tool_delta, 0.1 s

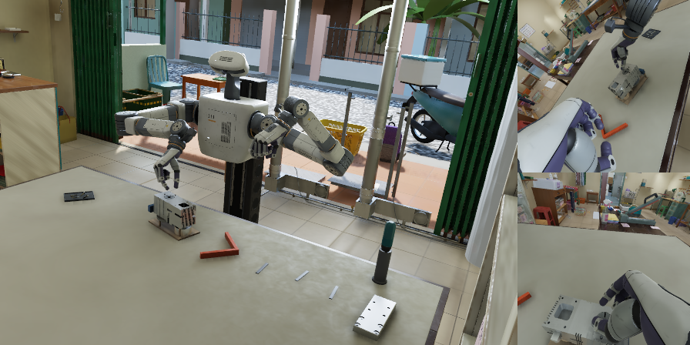R -265 616 1509, 31 87 -37, -77 0 -64, 10, tips 15 29 125, 15 64 125, 7 44 71, -10 40 64, -22 40 57. L 57 496 1524, 0 100 0, 91 0 42, 11, tips 17 -29 106, 17 -65 108, 6 -44 74, -10 -40 66, -22 -38 59. Base. Camera 778, 3 34 94, 100 -9 0

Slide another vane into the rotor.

R505501490500500500501t500500500i500500500m499500502r500500502l500500501 L500500500500500500501t500501500i500500500m500500500r500500500l500500500
